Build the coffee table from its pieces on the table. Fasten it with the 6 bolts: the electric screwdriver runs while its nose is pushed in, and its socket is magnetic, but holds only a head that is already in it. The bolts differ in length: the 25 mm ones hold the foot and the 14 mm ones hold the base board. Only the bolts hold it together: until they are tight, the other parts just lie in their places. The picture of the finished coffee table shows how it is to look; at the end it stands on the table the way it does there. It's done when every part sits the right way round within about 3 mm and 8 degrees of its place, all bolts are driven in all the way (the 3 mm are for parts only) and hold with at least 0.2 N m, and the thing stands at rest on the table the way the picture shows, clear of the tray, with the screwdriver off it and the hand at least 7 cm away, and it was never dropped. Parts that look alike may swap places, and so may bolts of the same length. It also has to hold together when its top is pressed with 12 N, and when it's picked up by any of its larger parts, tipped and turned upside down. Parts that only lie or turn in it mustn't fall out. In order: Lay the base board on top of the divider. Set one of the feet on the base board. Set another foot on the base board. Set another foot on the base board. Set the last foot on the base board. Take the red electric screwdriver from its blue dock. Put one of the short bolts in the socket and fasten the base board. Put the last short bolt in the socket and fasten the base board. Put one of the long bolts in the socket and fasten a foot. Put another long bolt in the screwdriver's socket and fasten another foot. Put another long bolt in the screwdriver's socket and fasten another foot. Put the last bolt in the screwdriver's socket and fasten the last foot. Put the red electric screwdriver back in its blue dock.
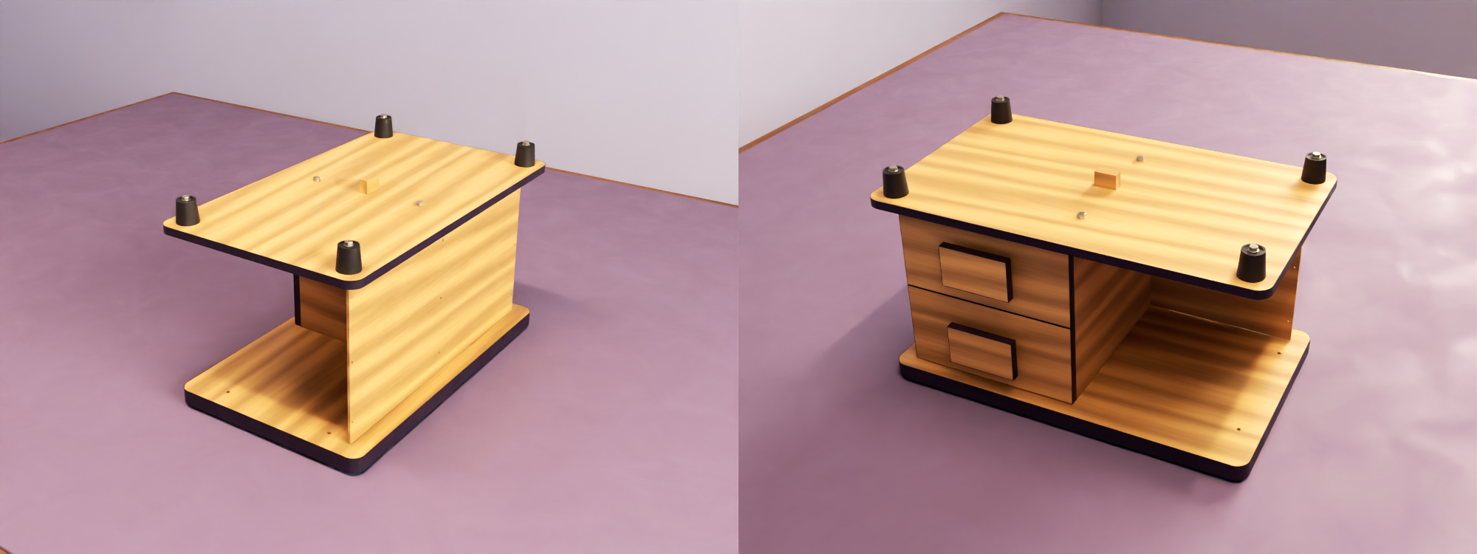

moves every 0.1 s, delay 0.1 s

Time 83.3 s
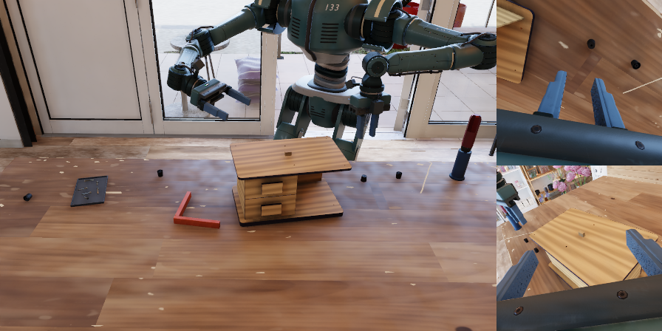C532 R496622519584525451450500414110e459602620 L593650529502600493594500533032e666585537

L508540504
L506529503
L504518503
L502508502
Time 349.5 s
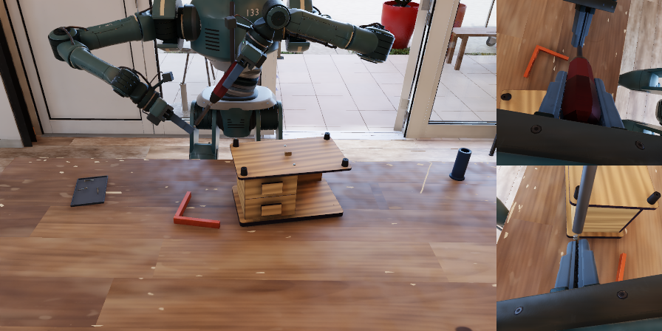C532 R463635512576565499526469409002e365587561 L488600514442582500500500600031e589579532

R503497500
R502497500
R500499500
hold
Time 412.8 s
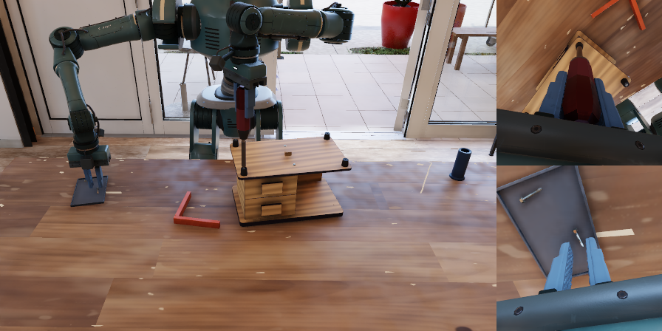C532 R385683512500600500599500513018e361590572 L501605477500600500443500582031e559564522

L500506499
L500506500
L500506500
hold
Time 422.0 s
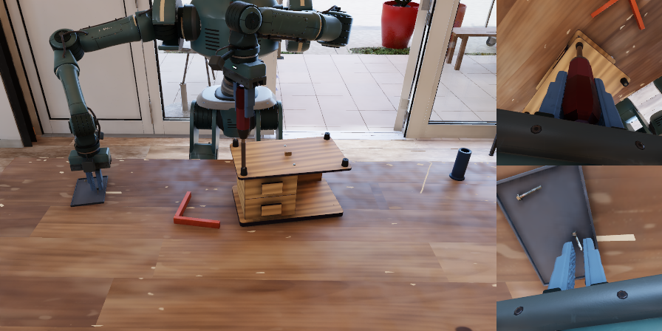C532 R385686512500600500598500519012e361592571 L501603476500600500443500582031e558565522

L501491500
hold
R500500500
hold
hold
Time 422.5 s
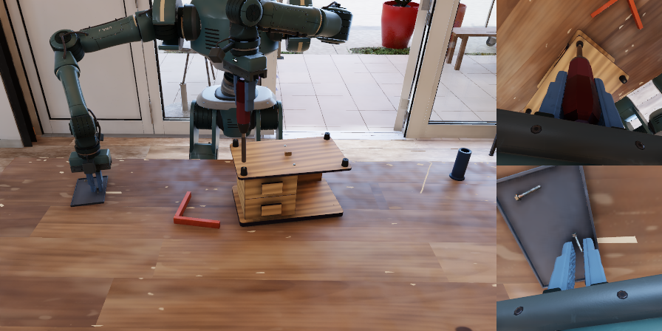C532 R386687512500600500598500519012e361592571 L501601476500600500443500582031e557564522

L500499500
R500501500
R500503500
R500504500
R499505500
R499505500
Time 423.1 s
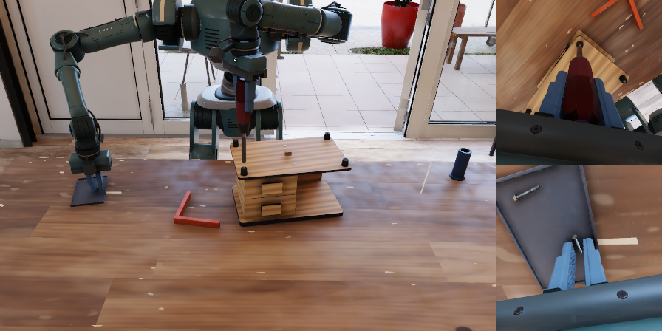C532 R386688512500600500598500519012e362592571 L501601476500600500443500582031e557564522

R500506500
R500500500
hold
R500500500
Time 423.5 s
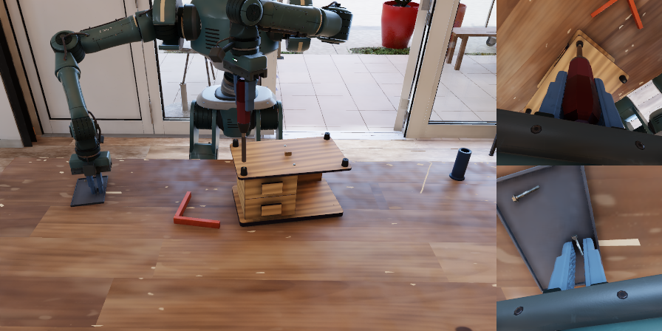C532 R385689512500600500598500519012e362593570 L501601476500600500443500582031e557564522

hold
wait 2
R500500500500500500488
hold
hold
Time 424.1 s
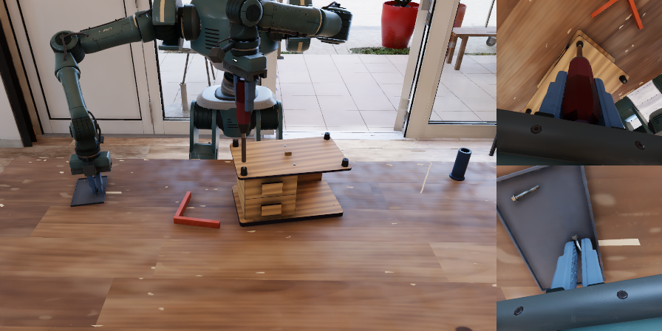C532 R385689512500600500598500519003e362593570 L501601476500600500443500582031e557564522

hold
hold
hold
hold
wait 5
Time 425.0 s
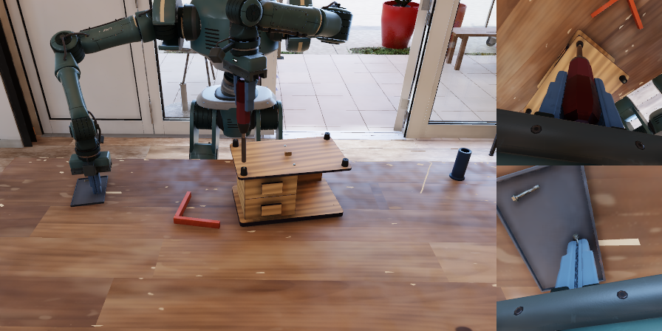C532 R385689512500600500598500519001e362593570 L501601476500600500443500582031e557564522

hold
hold
hold
R501496501 L499497504499502501500
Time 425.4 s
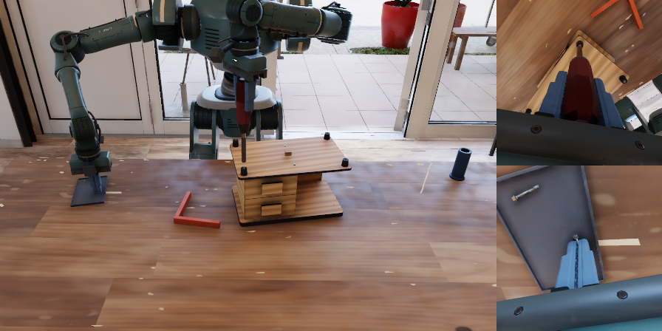C532 R385689512500600500598500519001e362593570 L501601476500600500443500582031e557564522

R501491501 L498495510498504503500
R500482500 L496493522496508507500
R500473499 L493491534494512511500
R503465500501502500500 L492492539493515514500
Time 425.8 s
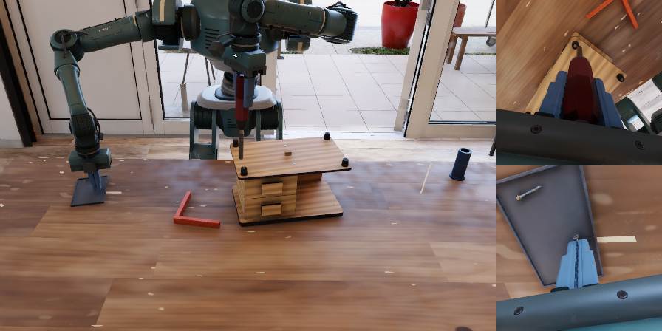C532 R386685512500600500598500519001e361591572 L500599481495600497448500586031e563564523

R508460500503505500500 L492493540494516516500
R518464500507514501500 L493494538495517516500
R530471500511522501500 L494494536496517516500
R538475500514527499500 L493495533497517517500
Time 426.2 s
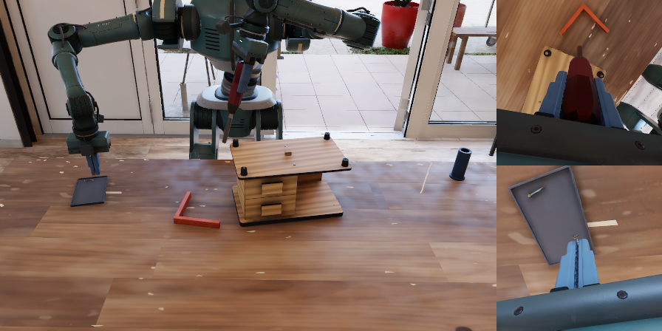C532 R389669512500600504600500509002e360588573 L496597497473596490469501595031e578569527

R540476500515528498500 L492496531498517517500
R541476500514528496500 L490500528498516516500
R542476500513526495500e511497479 L489504523499513514500
R543476500512524492500 L490507515500508509500
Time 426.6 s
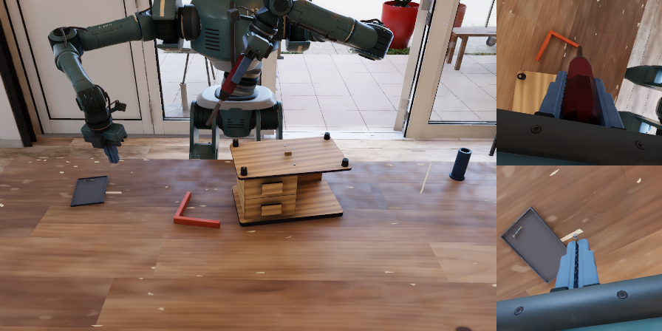C532 R406659512508597523595500470002e365588563 L493596510449586496493501600031e588578531

R545476500511522490500 L492509506
R545476501509521488500 L494508501
R545476501507520487500 L495505500500501500500
R546478501505519485500 L498502500
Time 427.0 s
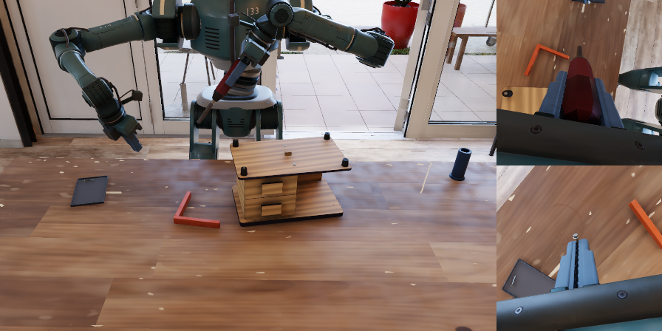C532 R425649512529590533580496440002e368587557 L489599514442582500500500600031e589582532

R547480500503519484500e497501504
R547483499500521483500
R547486499498523483500 L500499500
R543488499497521484500
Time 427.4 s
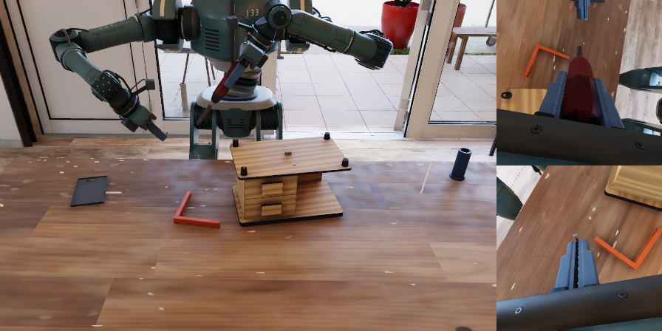C532 R444640513557579524557484419002e367588558 L489600514443582500501501600031e588583532

R537492499496518486500
R528495499495513490500
R518496499496508494500 L500499500
R508498499498504497500
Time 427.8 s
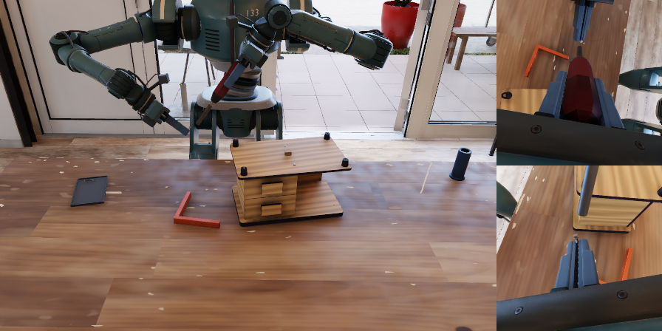C532 R460636513575566503530471409002e365591562 L489600514443582500501501600031e588583532

hold
R500500500
hold
hold
hold
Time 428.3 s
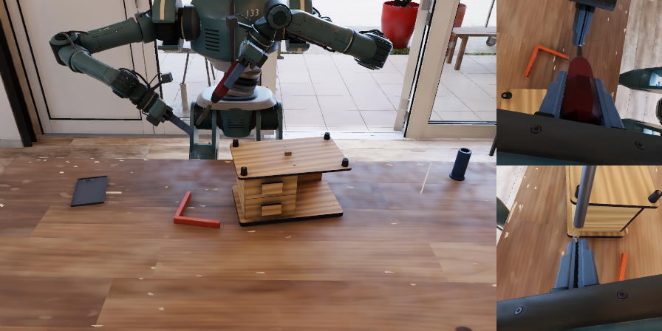C532 R463636512577564500526469408002e365591562 L489600514443582500501501600031e588583532

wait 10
R502499501
R504498501
R504496501
R503496500
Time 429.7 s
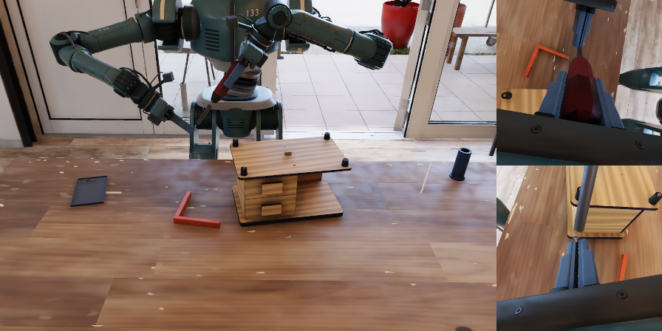C532 R464635513577564500526469409002e365591562 L489600514443582500501501600031e588583532

R502496500
R502496500
R502496500
R503496499
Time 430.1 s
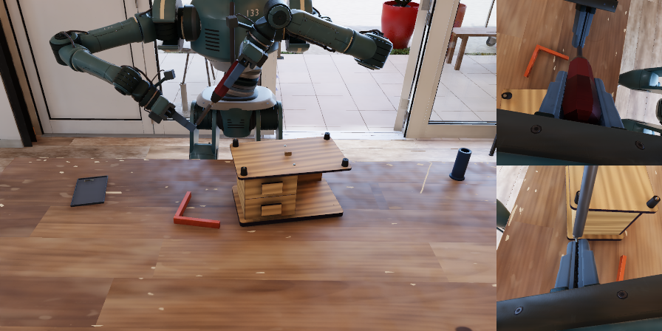C532 R464634512576565500526469408002e366591561 L489600514442582500501501600031e588583532

R500500500
hold
hold
L500499500
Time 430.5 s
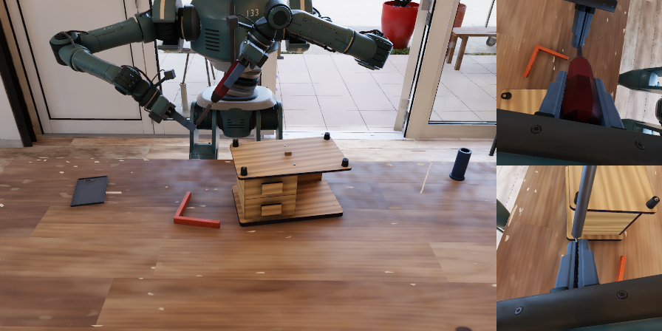C532 R464634512577564500526469409002e366591561 L489600514442582500501500600031e588583532

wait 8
R500500500500501500500
R500500499502502500500
R500499500505504500500
R500499501509508500500
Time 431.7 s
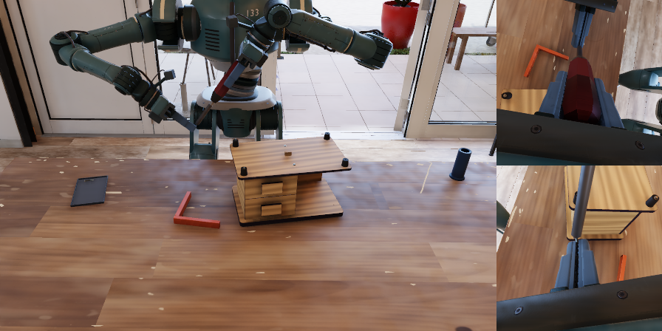C532 R464634512576564499524471407002e366591561 L489600514442582500501501600031e588583532

R500500502511510500500
R499500502512510500500
R499500501510508499500 L500500500493510500500
R500500501506505499500 L500500499481527500500
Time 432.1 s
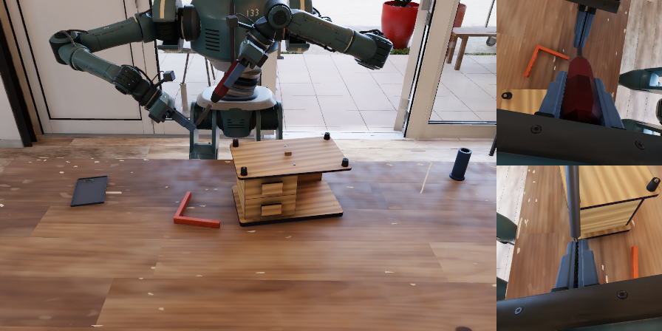C532 R464634513576565499511486402002e366590561 L489600514442582500502502600031e588583532

R500500501504503500500 L500499499472540500500
R500500501503503500500 L500499499469544500500
R500500500504503500500 L500499499469545501500
R500499501504503500500 L499499499469545501500
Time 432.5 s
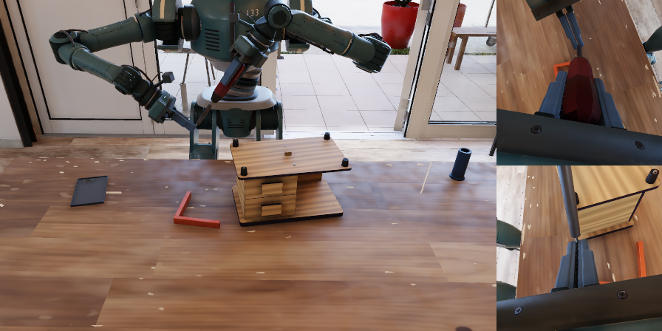C532 R464634513577564499505493400001e365590562 L489600513442582500559542568031e587586531

R500499501504503500500 L499499499469545501500
R501499501504504500500 L498499499469545500500
R501499501504503500500 L499499500475535500500
L500499500487518500500
